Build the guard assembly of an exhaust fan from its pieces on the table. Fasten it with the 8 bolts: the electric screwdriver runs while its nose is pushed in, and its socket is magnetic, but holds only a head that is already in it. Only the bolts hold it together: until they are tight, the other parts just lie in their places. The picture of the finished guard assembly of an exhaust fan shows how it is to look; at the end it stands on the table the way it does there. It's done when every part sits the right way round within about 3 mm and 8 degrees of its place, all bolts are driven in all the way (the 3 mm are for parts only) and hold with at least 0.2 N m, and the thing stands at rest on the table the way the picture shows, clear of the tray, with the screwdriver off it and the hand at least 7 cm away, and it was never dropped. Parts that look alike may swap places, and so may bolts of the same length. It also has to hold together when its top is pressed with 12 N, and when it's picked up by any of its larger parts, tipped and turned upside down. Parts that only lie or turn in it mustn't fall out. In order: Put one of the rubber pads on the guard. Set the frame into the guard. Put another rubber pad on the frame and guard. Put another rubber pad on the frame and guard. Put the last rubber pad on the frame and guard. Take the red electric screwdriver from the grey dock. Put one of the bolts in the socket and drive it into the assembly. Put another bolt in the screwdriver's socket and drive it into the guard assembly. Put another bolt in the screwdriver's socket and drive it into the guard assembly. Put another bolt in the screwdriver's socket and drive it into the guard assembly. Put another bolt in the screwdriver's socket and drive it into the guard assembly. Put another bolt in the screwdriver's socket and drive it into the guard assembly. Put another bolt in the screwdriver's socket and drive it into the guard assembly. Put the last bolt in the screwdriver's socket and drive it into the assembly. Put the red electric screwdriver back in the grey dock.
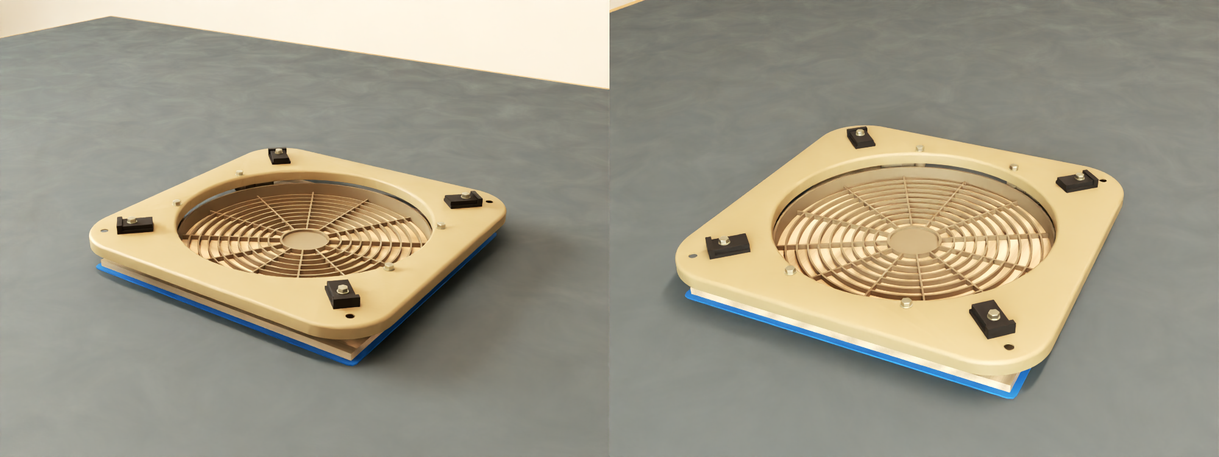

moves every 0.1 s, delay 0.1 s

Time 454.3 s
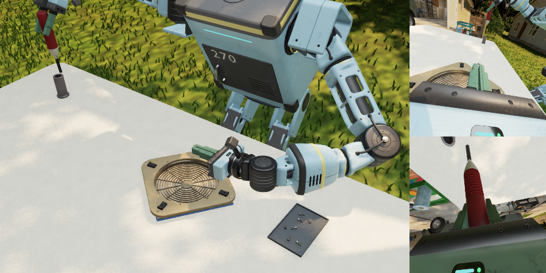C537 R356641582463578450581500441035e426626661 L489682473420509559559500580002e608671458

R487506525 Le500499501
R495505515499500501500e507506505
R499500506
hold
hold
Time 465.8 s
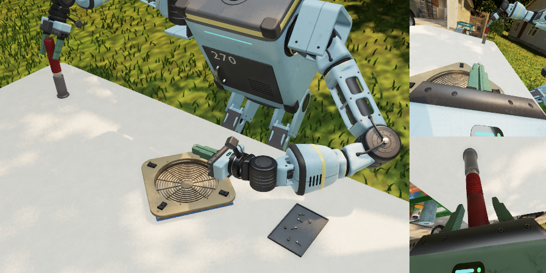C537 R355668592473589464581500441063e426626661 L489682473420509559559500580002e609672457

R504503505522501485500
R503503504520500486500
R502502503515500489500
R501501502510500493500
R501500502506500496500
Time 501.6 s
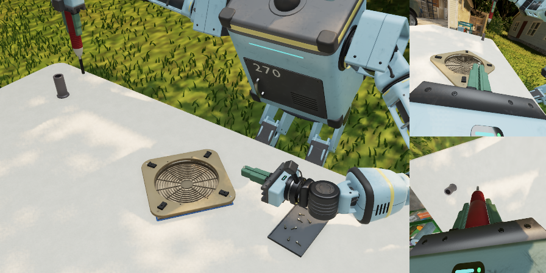C537 R390638572500600500580500440035e443615618 L522682449420509559560500580002e641672434

R503502499
R503502499500501500500e501502502
R503503498500501500500
R504505497500501500500e501502502
R505507495500501500500
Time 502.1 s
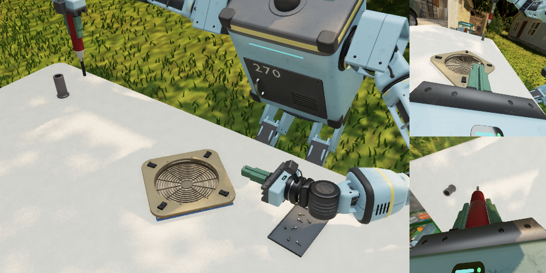C537 R391640571500600500579501439035e443616619 L522682449420509559560500580002e641672434

R506507494500502500500e500505502
R506507493e499508500
R506507492e498509499
R507508491
R507505489e497508497
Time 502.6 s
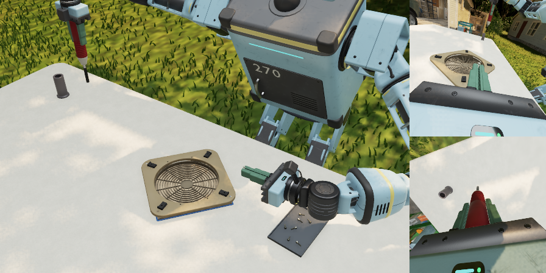C537 R394645567500600500578501437035e443619619 L522682449420509559560500580002e641672434

R508507488
R508505486
R508504486
R508504485e496506494
R509502484
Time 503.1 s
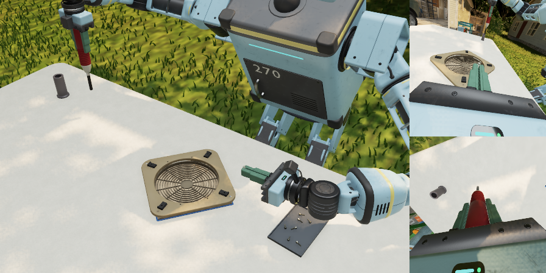C537 R398649560500600500578501437035e440624616 L522682449420509559560500580002e641672434

R509501484500499500500e496503493
R509501484e497499494 Le500501500
R510500484499499500500
R512495482499499500500
R513490480499499500500e495494491
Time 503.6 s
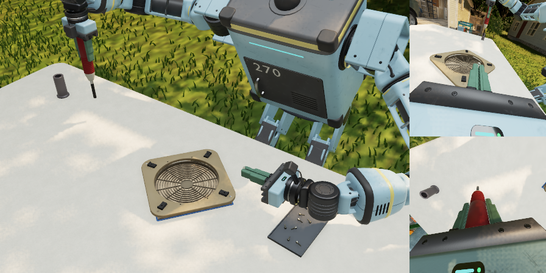C537 R402651552500600500579500438035e438625613 L522682449420509559560500580002e641672434

R512494482500498500500 Le500500500
R509496486e497495493
R508496489 Le501502499
R508494490e499492496
R508497491500499500500 Le501504498
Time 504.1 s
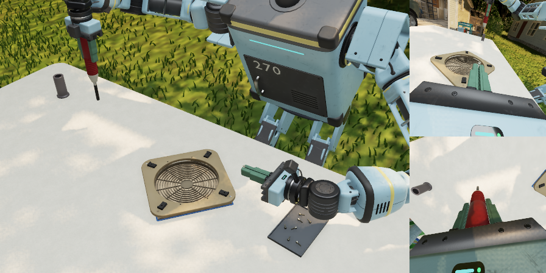C537 R408649544500600500580500440035e436624608 L522683449420509559560500580002e641671434

R506492492e500489499
R507498493 Le501504499
R505493494e500491499
R505499496 Le501504498
R503494497e501491500
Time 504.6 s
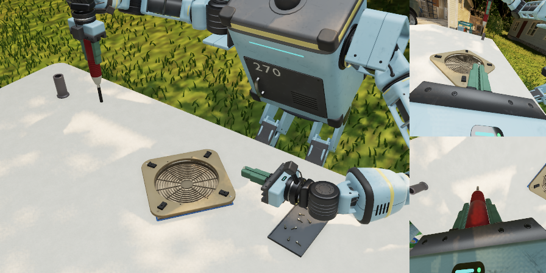C537 R411646540499600500580500440035e435622607 L522681449420509559560500580002e641671434

R503499498 Le501504499
R501495498e501493501
Le501504499
R500496499e501495501
Le501504498
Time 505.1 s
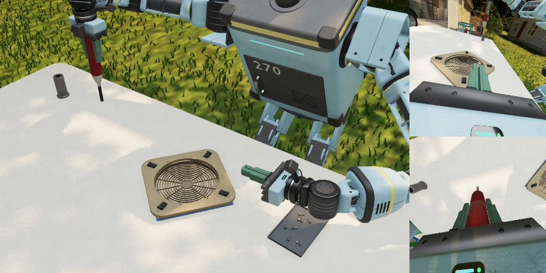C537 R412647539500600500580500440035e435621606 L522683449420509559560500580002e641671434

Re501495501
Le501504499
Re501495502
Le501504499
Re501496501
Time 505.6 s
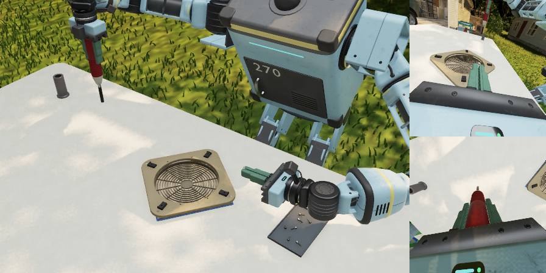C537 R412645539499600500580500440035e435620606 L522681449420509559559500580002e641671434

hold
hold
hold
hold
hold
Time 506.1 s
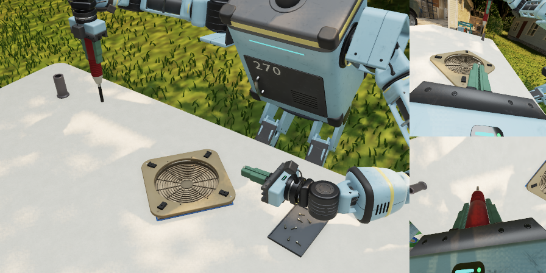C537 R412646539499600500580500440035e436620607 L522682449420509559560500580002e641671434

hold
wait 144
R504496497 L501504499
R509491493 L503509497
R519487486 L504514496
R529486478 L503518497500500501500
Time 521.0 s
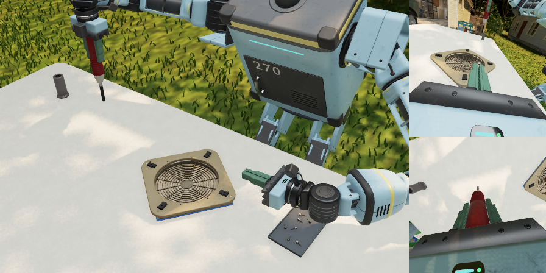C537 R416643536499600500580500440035e435619604 L523686448420509559560500580002e641672435

R536488471 L501519498
R540490467 L499515499
R542492466500499499500e493490469 L499509500
R542493466
R541494467
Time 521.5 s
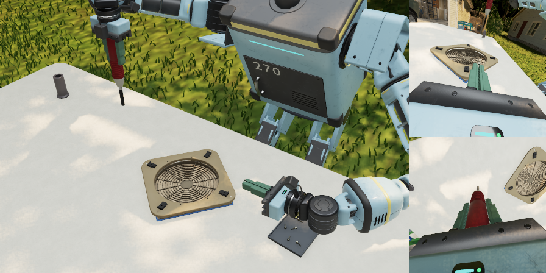C537 R437639518500600500581500441035e430614588 L523692448420508559560501580002e640676437

R542495467e498484464
R542497467e501480464
R541497467
R542498466
R542499465
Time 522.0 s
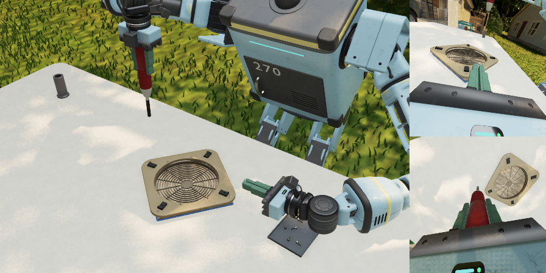C537 R460637499499600500581500441035e431606566 L523692448420508559560501580002e640676437

R543501465500500499500e511487453
R542501467
R542501467500500500500
R541502467
R541502466e523492457
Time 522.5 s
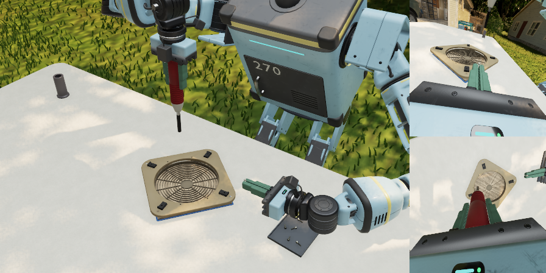C537 R483639480500600501581501441035e439601540 L523692448420508559560500580002e640675437

R540503466
R540503466
R541503466
R541505466e534496463
R541506466
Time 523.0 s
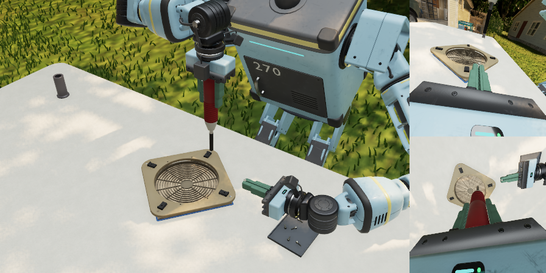C537 R506641461500600501581501441035e455599517 L523692448420508559560501580002e640675437

R538508468
R534513472
R526514479
R516512486e516504488
R507506493
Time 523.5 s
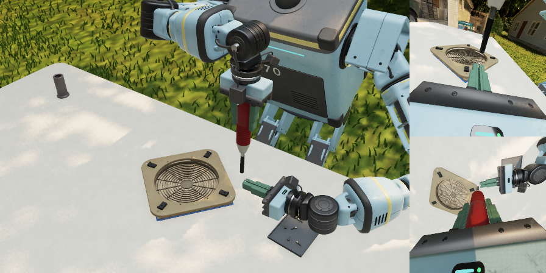C537 R523648448500600501581500441035e471602504 L523692448420508559559501580002e640675437

R502502498
hold
hold
hold
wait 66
R501502500
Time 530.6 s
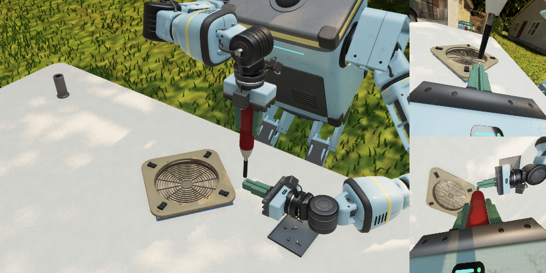C537 R523649447500600500581500441035e471602504 L523692448420508559559501580002e640675438

R501505501
R501505501 L500499500
R500504500500499500500
R500503500500494500500
R501501501500488500500
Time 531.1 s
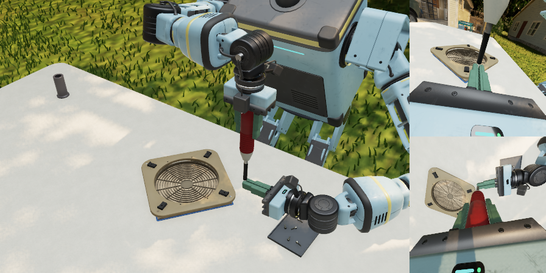C537 R523652447500600500583500444035e471604503 L523692448420509559559501580002e640675437

R501500501500479500500
R500500500500470500500e500503499
R500500500500464499500
R500500500500460499500
R500500500500459500500e500504499
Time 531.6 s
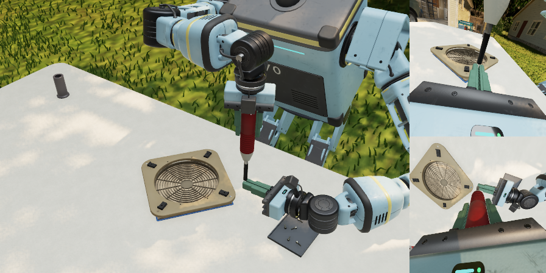C537 R523652447500600500600500499035e471606503 L523692448420509559560501580002e640675437

R500500500500461500500
R500500500500468500500
R500500500500478500500
R500500500500491500500
R500500501500503500500
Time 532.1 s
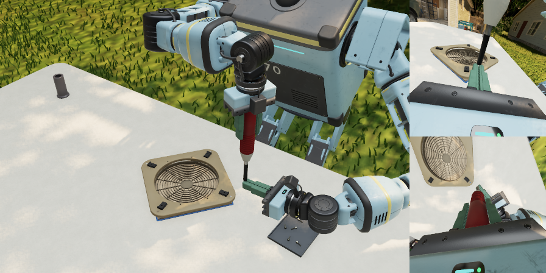C537 R523652447499600500588500547035e471608502 L523692448420509559559501580001e640675438

R500500501500506500500
R500500500500504500500
hold
R501499500500501500500
L500499500500500501500
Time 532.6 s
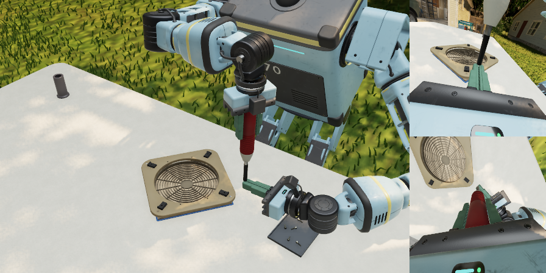C537 R523652447499600500591501541035e471608502 L523692448420509559560501580001e640675438

hold
R500500500
hold
hold
hold
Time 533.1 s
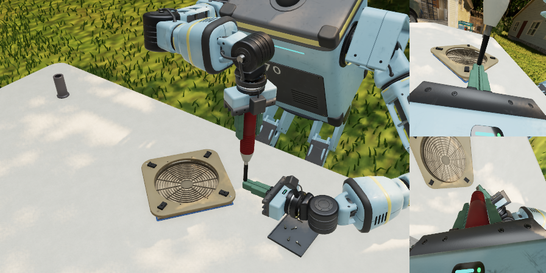C537 R523652447499600500591501541035e471608502 L523692448420508559560501580001e640675438

hold
hold
hold
hold
hold
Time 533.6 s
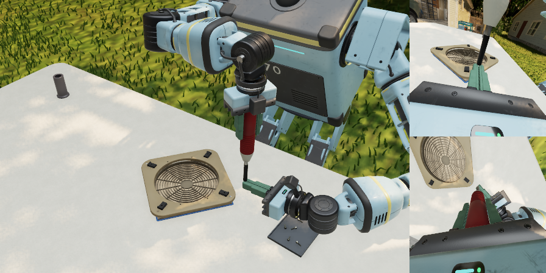C537 R523652447499600500591501541035e471608502 L523692448420508559560501580001e640675438

hold
hold
hold
hold
hold
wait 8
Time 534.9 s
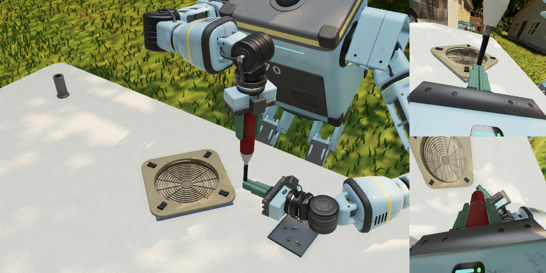C537 R523652447499600500591501541035e471608502 L523692448420508559560501580001e639675438

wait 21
L500500500500500500514
L500500500500500500509
hold
hold
L501500500
R499497501 L504500497
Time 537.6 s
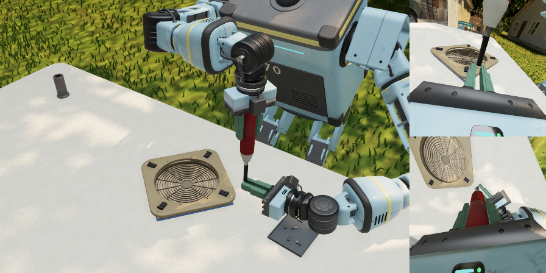C537 R523653447499600500591501541035e471608502 L523692448420508559560501580010e640675438

R496496500 L509500493499500498497
R489495499 L516500487496501495500
R481495498 L520500482492502491504
R502499500 L498500502501500501500
L489500511505499505500
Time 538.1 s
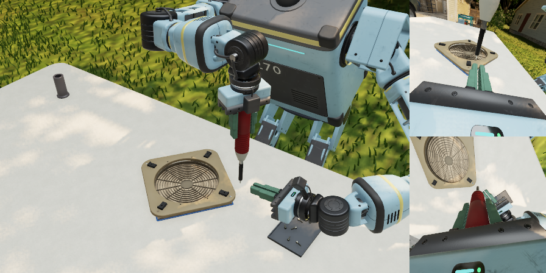C537 R518651447499600500591500540035e469608503 L529692442421518559560502580006e643671436

hold
hold
hold
hold
hold
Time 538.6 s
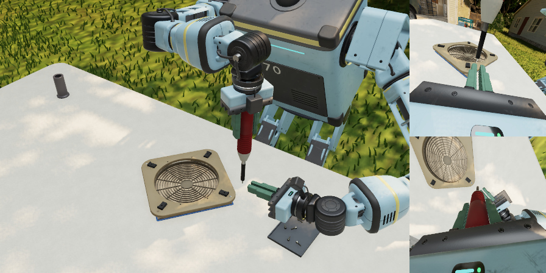C537 R521652447499600500591500541035e470608503 L526692445421512559560501580006e642672437

hold
hold
hold
hold
hold
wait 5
